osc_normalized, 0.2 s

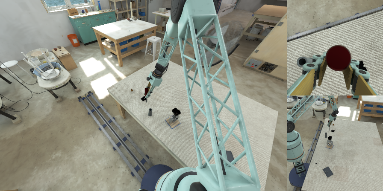R 722 335 225, -19 31 -93, 88 48 -2, 34. Base. Head 12 50. Camera 56 226 1014, 63 13 -77, 21 -98 0

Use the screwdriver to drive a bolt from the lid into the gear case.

[0.225, 0.148, -0.062, 0.006, -0.001, -0.173, 0.77, 0.000, 0.000, 0.000, 0.000, 0.000]
